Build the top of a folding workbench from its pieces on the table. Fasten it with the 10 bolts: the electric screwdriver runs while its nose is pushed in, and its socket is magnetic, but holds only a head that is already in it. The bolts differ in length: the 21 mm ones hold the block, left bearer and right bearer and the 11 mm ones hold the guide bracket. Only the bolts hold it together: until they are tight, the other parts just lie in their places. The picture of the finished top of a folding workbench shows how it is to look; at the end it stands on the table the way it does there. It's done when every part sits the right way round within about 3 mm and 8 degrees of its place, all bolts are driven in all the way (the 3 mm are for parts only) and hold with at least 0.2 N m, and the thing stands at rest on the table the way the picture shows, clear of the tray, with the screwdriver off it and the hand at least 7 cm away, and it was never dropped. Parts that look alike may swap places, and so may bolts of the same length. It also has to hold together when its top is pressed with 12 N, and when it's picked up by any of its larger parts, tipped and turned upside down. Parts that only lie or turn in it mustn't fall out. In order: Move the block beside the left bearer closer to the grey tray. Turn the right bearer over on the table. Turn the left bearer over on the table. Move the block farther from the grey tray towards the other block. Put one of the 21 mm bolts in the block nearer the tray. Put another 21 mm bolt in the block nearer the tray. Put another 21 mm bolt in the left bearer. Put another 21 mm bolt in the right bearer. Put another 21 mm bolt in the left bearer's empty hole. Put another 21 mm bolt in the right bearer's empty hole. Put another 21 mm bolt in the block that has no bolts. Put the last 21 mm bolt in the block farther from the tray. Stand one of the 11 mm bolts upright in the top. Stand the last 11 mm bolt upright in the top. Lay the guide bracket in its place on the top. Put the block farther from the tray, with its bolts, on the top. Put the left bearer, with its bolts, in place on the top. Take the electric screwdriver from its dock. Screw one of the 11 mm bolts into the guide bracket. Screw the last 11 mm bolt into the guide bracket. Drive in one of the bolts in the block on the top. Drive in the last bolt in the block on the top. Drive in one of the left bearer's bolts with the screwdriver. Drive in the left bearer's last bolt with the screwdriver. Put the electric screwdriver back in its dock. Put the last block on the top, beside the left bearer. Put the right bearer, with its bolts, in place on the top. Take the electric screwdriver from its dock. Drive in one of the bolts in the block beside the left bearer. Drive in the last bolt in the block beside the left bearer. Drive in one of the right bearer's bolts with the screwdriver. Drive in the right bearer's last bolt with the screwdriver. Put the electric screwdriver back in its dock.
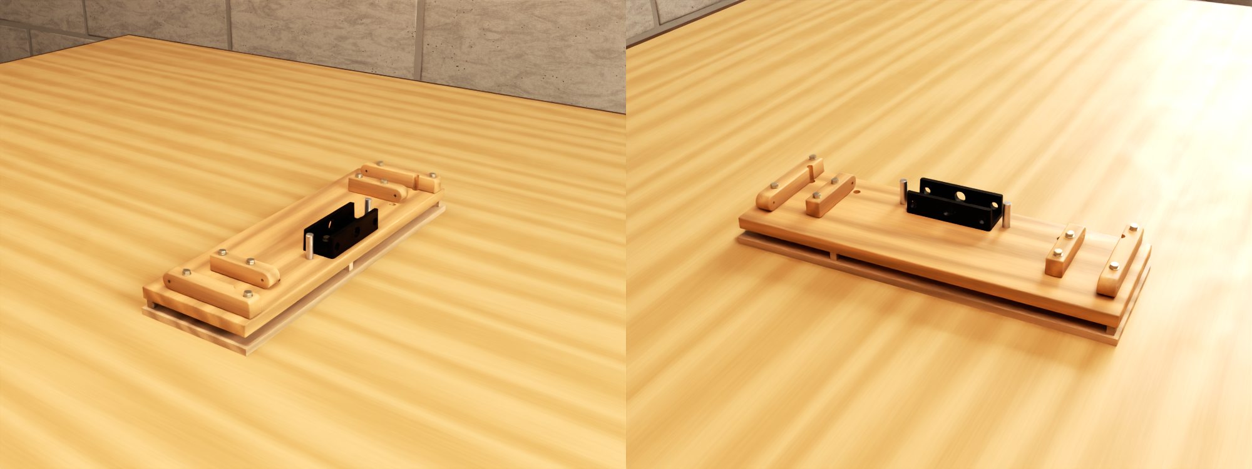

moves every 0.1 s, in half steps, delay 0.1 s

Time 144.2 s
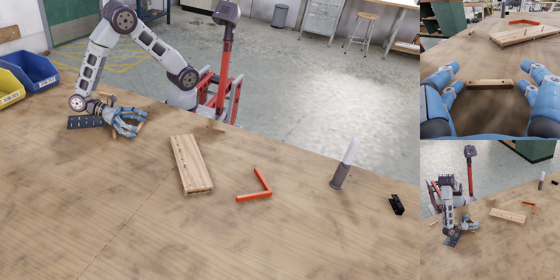C536 R439687521595525483482500402096t518444647i518556647m482557647r482443647e419591561

R504454502t500504500
R512436503501498502500t500507500i500496500m500496500r500504500
R523426500501496504500i500493500m500492500r500507500
R537432499502488512500t500506500i500490500m500490500r500510500
R551446500502478519500t500501500i500499500m500499500r500501500
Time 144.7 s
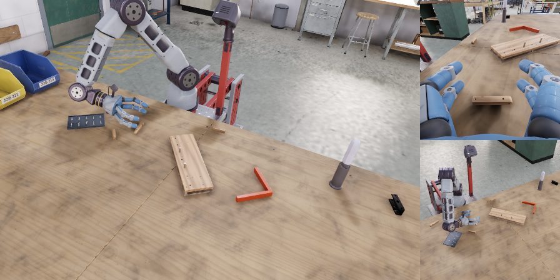C536 R441674522595527484484500401088t518450647i518553647m482554647r482446647e428582566

R571466503501466530500t500501500i500495500m500495500r500505500
R587482507499460537500t500505500i500490500m500490500r500510500
R599494509495456539500t500506500i500488500m500488500r500512500
R602498506494454541500t500508499i500489499m500489499r500511499
R603498508489454541500t500508499i500490499m500491499r500510499
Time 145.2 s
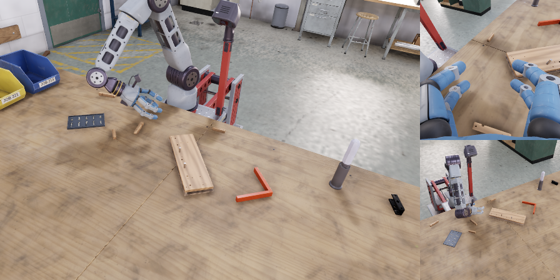C536 R460667523585552511514500401070t518455647i518541647m482542647r482458647e451570570

R600498510487454541500t500498500i500506500m500506500r500495500
R598498511483454539500
R598500511480454536500
R598500517476454534500
R596504521474456531500m500501500
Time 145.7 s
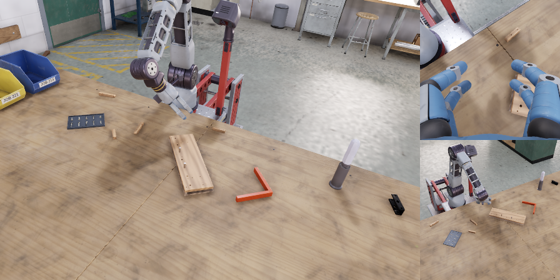C536 R486668526549581532554501416071t518456647i518543647m482543647r482457647e474563582

R594504522470456529500
R594504522470456526500
R596502521467456523500
R593504521465456520500
R580510518467460516500
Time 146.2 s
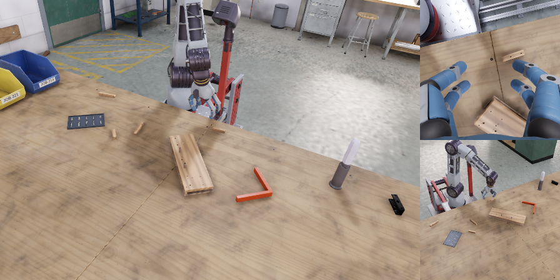C536 R510669531513597521583501444073t518456647i518544647m482544647r482456647e482561597

R567522513473468511500
R549538510481478505500
R532550508488486502500
R514554504
R506550501
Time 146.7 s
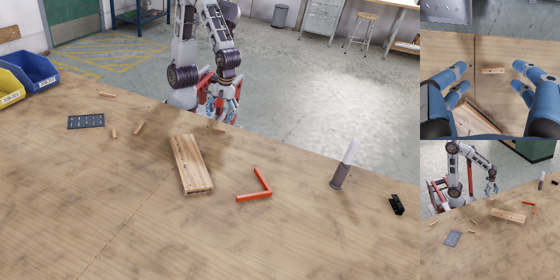C536 R526677534500600501595501468073t518456647i518544647m482544647r482456647e484561599

R502536499
R500522500
R498510501
hold
hold
